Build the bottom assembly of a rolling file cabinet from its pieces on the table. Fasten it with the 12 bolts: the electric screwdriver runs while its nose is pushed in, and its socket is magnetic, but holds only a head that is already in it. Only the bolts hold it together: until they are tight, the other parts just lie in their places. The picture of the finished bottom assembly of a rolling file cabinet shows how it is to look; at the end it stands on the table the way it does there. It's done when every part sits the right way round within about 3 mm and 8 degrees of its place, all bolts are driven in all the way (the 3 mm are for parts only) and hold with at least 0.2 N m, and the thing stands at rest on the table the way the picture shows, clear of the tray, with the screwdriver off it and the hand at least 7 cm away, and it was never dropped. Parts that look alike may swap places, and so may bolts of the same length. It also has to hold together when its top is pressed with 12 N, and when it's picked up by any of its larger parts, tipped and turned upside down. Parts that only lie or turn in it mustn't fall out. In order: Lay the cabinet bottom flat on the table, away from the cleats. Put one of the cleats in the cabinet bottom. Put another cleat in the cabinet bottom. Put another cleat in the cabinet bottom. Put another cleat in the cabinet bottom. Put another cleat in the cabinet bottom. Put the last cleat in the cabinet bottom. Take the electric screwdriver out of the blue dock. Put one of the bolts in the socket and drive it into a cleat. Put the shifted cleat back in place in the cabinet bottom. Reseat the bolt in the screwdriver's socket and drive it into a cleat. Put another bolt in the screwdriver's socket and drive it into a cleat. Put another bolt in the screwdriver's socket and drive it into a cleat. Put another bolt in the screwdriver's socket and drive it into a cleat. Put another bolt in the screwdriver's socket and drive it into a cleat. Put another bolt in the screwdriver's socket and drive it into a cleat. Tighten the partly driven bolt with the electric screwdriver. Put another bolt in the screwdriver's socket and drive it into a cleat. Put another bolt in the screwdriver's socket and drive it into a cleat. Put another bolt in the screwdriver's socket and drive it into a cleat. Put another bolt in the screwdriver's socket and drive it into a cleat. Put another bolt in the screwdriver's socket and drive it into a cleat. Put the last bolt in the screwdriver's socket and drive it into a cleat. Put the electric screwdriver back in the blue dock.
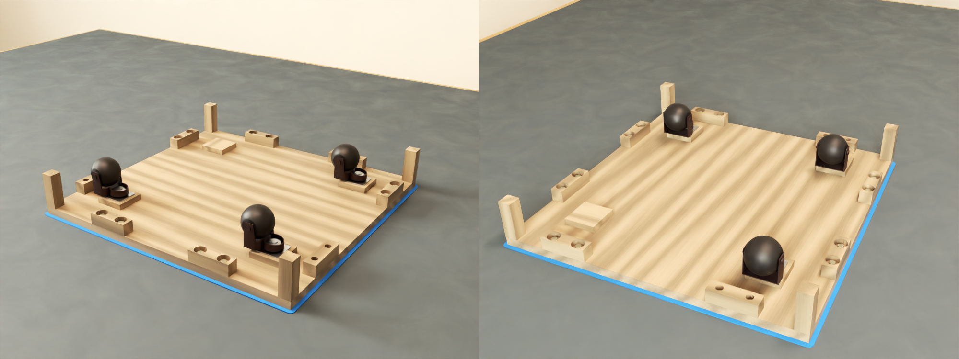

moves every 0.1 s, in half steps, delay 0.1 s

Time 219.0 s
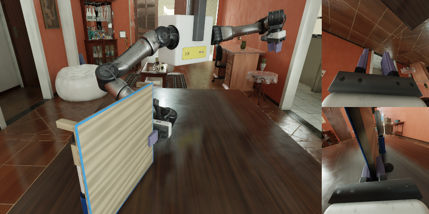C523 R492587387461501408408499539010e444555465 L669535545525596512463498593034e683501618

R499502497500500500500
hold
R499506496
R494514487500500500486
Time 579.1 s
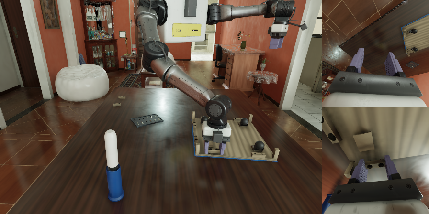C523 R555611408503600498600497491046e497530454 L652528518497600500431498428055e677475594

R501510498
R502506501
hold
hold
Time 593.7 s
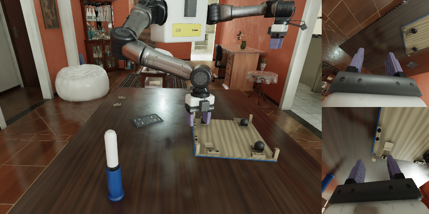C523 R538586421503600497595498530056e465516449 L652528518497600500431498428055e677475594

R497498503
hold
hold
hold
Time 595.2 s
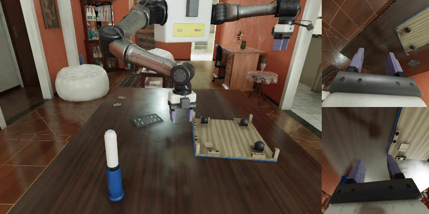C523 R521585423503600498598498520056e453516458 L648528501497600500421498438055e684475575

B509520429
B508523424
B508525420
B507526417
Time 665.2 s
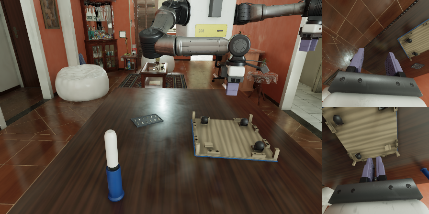C523 R572562431498600498482498402009e493517459 L675528492497600500417498444055e716476560

B496487462
B494485455
B494482448
B495478442
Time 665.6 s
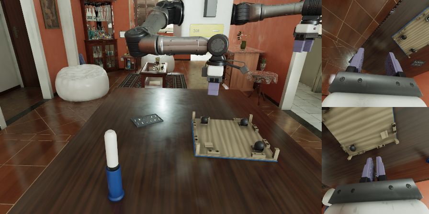C523 R552561431498600498472498404009e476517467 L661528481497600501412498453055e709476545

B495475436
B495473430
B496470425
B497467421
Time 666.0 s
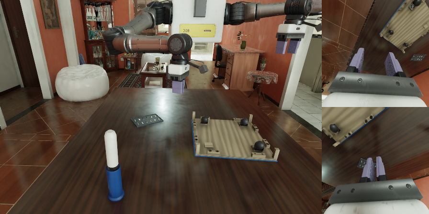C523 R517561435498600499455498411009e449517484 L632528465498600501405498470055e691476519

B499465417
B501463415
B504462413
B506461412
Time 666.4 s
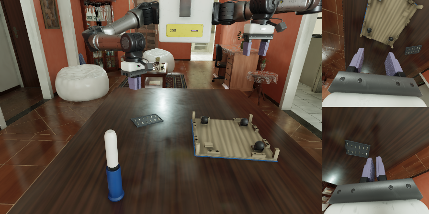C523 R471561448498600499436498423009e417517511 L591528450498600502400498493055e661476489

B508462411
B511463412
B514464413
B515465415
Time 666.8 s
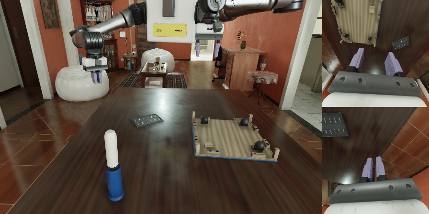C523 R425562469498600500419498442009e388517544 L542528441498600502402498518055e619476461

B516467417
B517470420
B518474424
B518477429
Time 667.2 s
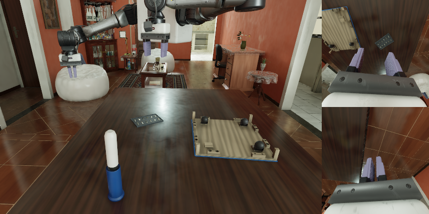C523 R388561495498600501407498463009e370517577 L494528440499600503409498541055e574476441

B517480434
B516482440
B515485447
B514488454
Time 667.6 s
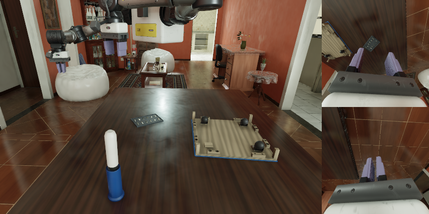C523 R364561519498600501402498481009e362517603 L457528445500600503418498557055e536476431

B512491460
B509493467
B507494476
B505496484
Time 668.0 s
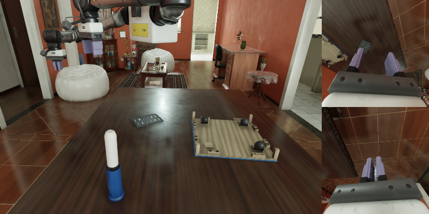C523 R351561535498600501400498493009e359517618 L436528450500600503426498567055e512476427

B503498492
hold
hold
hold
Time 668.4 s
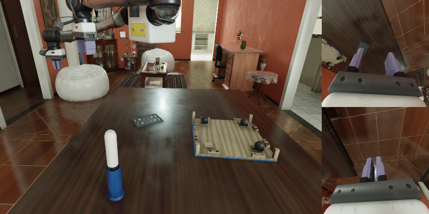C523 R348561540498600501400498496009e359517622 L430528452500600503428498569055e506476427

hold
hold
hold
hold
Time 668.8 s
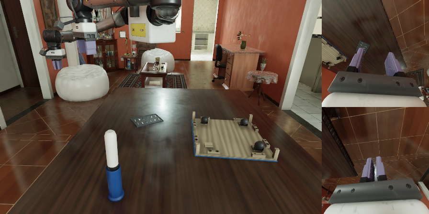C523 R349562540498600502400498496009e359517622 L431528452500600503428498569055e506476427

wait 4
R500502500 L500502500
R500512500 L500512500
R500530500e500530500 L500530500e500530500
R500548500e500550500 L500546500e500550500
R501556503e497562501 L502556501e502562501
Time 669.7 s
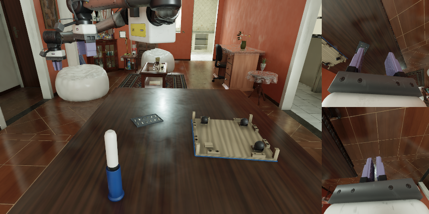C523 R349564539498600501400498496009e359519622 L430531452500600503428498569055e506478427

R500550500e496556501 L500552500e502554501
R498544499e494548500 L500546500e501546503
R498530499 L500530500
R500512500e496514501
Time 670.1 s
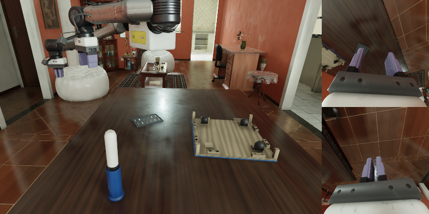C523 R349575539498600502400498496009e360530622 L430542452500600503428498569055e506489427

hold
hold
hold
hold
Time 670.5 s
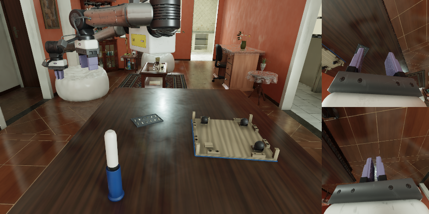C523 R349576539498600501400498496009e359532622 L431543452500600503428498569055e506492427

hold
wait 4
L503500492500498500500
L511502474500490500500
L523502451500480500500
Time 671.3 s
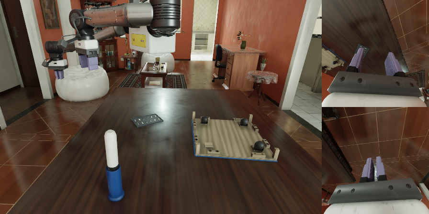C523 R349577540498600502400498496009e359532622 L431543452500600503427498569055e507492427

L533502429500472500500e550502502
L538502414500468500500
L541502406500464500500
L541502404500464500500
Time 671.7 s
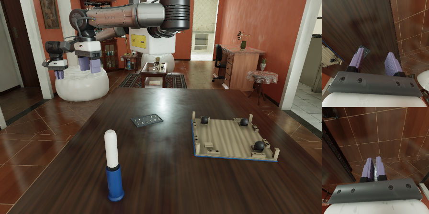C523 R349577539498600502400498496009e359533622 L436544439499600503416498555055e516493427

L542506409500464500500
L541506411498464499500e536504506
Re500494500 L541506411498464499500
L540504410498464499500
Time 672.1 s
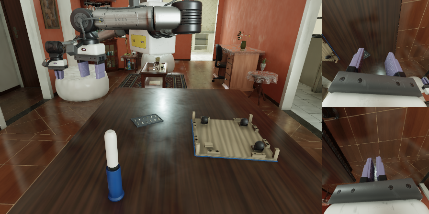C523 R349577539498600501400498496009e359533622 L445545420499600503405498531055e525495428

L540506408500464500500
L540512408500464500500
L543512407498464499500
L541514406498462499500
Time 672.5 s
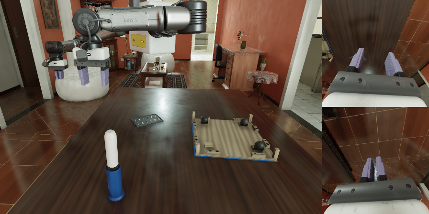C523 R349577540498600502400498496009e359532622 L453546402498600503400498506055e528495429

L538514407498464499500
L538514409499464502500
L540514408499464502500
L543514405498464499500
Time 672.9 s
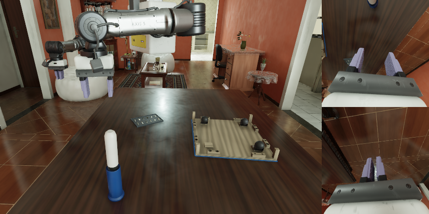C523 R349577539498600502400498496009e359532622 L461549383498600502402498480055e527496428

L543516407498466499500
L537514418498470499500
L527512440498476499500
L516508461498484499500
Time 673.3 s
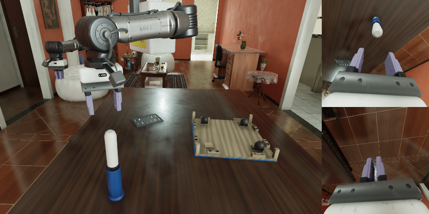C523 R349577539498600502400498496009e359532622 L470552364497600501410498457055e519498427

L507504481e482496498
hold
hold
hold
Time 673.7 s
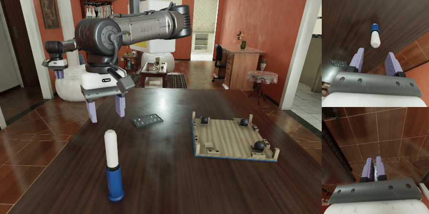C523 R349576539498600501400498496009e359531622 L472553359497600501413498450055e515498426

hold
hold
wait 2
L500506500
L504526495506500502500
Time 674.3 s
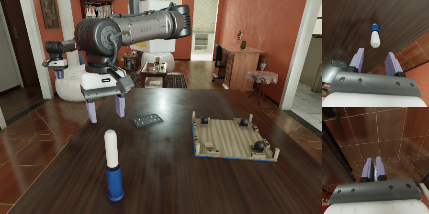C523 R349577539498600502400498496009e359531622 L472553359497600500413498450055e515498426

L506546489509500505496
L506564487509500505500
L506570489508500503488
L504570495
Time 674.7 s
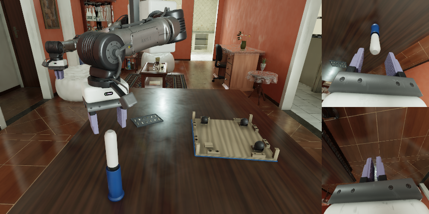C523 R349577539498600502400498496009e359531622 L472561358495600505413498450052e510503426

L499562502
L499548504
L499534502
L497522501
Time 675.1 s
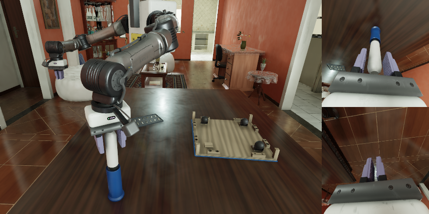C523 R349577540498600502400498496009e359531622 L473574358495600507413499450043e503510427

L497516503499500502503
L501510503
hold
hold
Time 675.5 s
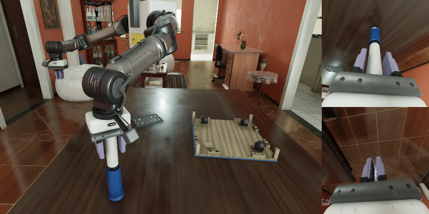C523 R349577539498600502400498496009e359531622 L472577358494600507413498450043e503512427

L502502501500500500460
L502502501500500500460
L502502501500500500460
L502502501500500500460
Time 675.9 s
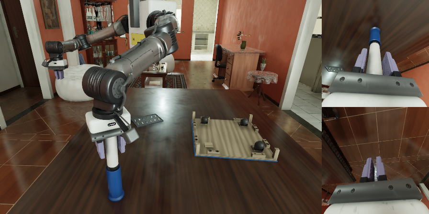C523 R349577539498600502400498496009e359531622 L472577358494600507413498450036e504512427

hold
L500504500500500500500
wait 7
L500502500
L499490504496500499500
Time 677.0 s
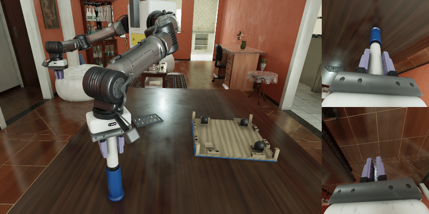C523 R349577539498600502400498496009e359531622 L473577358494600507413498450029e504512427

L497472508491500495500
L499450508491500495500e550456496
L501436504494500498500
L499426502
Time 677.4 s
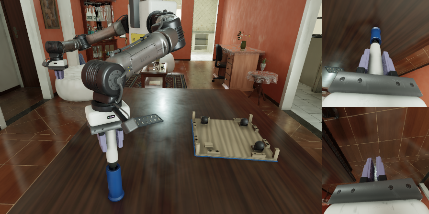C523 R349577540498600502400498496009e359531622 L472573359497600502413498450029e511507427

L498420499498500499500
L498420499
L498420499500500500500
L490434522502508501500
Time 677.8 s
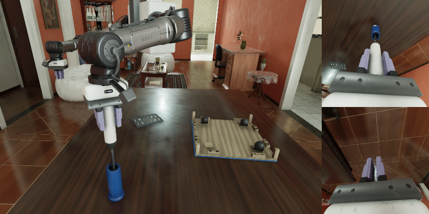C523 R349577540498600502400498496009e359532622 L472557360497600500413498450029e515500427

L479452550500518500500
L465472577500530500500e552484507
L457484593500536500500
L453492600502538501500
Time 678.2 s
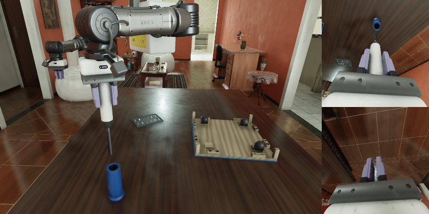C523 R349577540498600502400498496009e359531622 L469547368498600500408498461029e523496427

L452498602502540501500
L452494602502540501500
L452490602502540501500
L450490601502540501500e498492499
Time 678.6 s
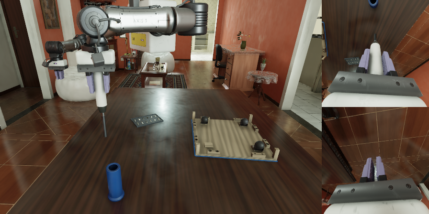C523 R349577540498600502400498496009e359531622 L460545389498600501401498487029e529496429

Re500502500 L446492602502540501500
L446496602500540500500e480492495
Re497506501 L452496598500540500500
L455490599502540501500e474488495
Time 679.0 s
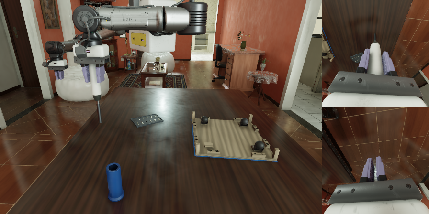C523 R349577540498600502400498496009e359531622 L450544409498600502401498515029e528495428

Re500508500 L457492599503540499500
L457486601502540501500e461480495
R500504500 L459498600500540500500
L459492600500540500500
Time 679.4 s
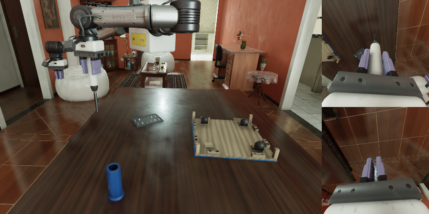C523 R349577539498600502400498496009e359532622 L441542429499600502409498542029e521494427

L457494599502538501500
L463492582502532501500
L474494563502524501500
L488496536500514500500e475490500
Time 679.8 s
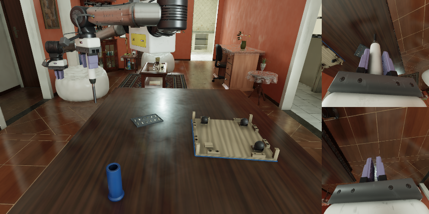C523 R349577540498600502400498496009e359532622 L433541448499600502423498564029e511492427

hold
hold
L501502498
hold
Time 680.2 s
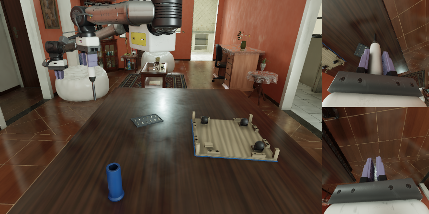C523 R349577539498600502400498496009e359531622 L432541453499600502428498569029e508491426

hold
hold
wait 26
B499501504
B497503511
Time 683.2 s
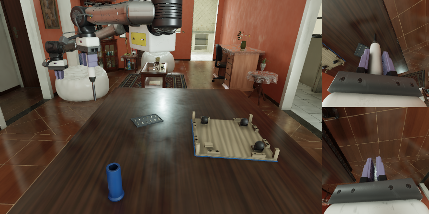C523 R349577540498600502400498496009e359531622 L432541453499600502428498569029e508491426

B493505522
B489507532
B486509542
B484512550
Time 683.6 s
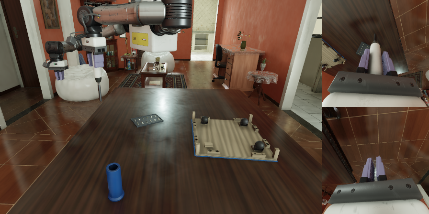C523 R354576532498600501400498491009e360531615 L441541450499600502424498565029e519491428

B482514558
B480517565
B478520572
B477523577
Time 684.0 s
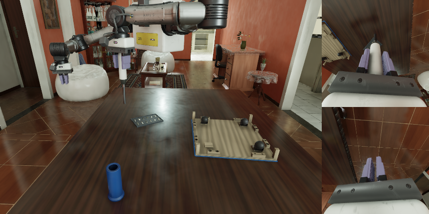C523 R371577511498600501403498475009e364531594 L471541444499600502415498552029e551491434

B477526581
B478528584
B480530586
B481531586
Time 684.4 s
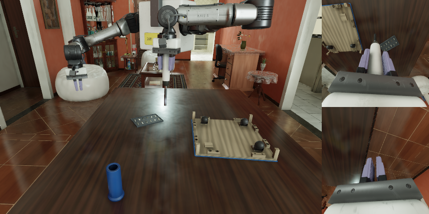C523 R403577483498600501411498454009e378531562 L516541440498600502405498531029e596491449

B483532585
B486532583
B489531579
B491529575
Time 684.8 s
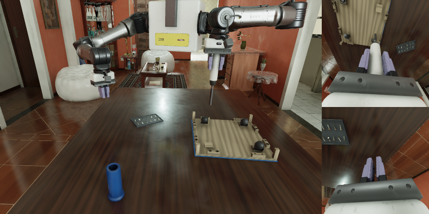C523 R444577459498600500425498434009e399531529 L563541445498600501400498507029e638491473

B493526569
B495524563
B497521555
B498518546
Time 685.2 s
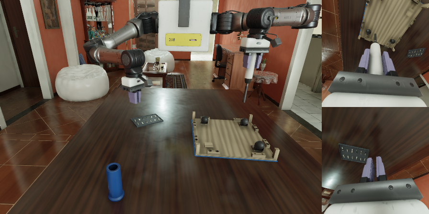C523 R480577444498600500440498420009e422531504 L600541454498600501401498487029e668491497

B499514537
B500510528
B500506518
hold
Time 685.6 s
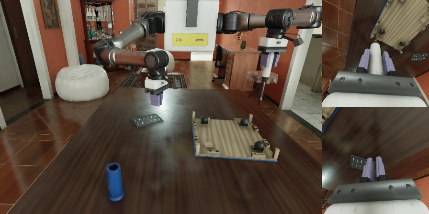C523 R502577438498600499450498414009e437531491 L619541462498600501403498476029e682491512

hold
hold
hold
hold
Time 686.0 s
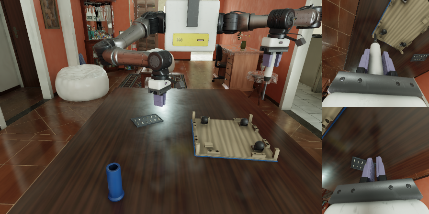C523 R503577438498600499451498413009e439531490 L621541463497600501403498475029e683491513

hold
hold
hold
hold
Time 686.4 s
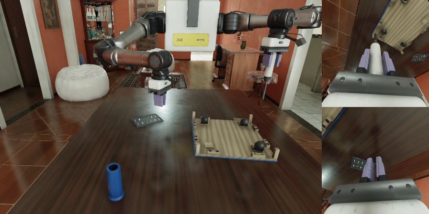C523 R504577438498600499451498413009e439531490 L621541463498600501403498475029e683491513

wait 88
R496502505500502500500
R486508523501508503500
R470516545504514506500
R456524567507522509500
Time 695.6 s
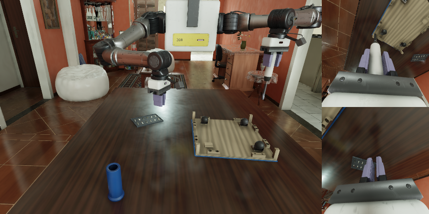C523 R502577439497600499449498414009e437531491 L621541463498600501403498475029e683491513

R447530581507526509500
R445536585507528509500
R445542585509528510500
R445548585510528508500
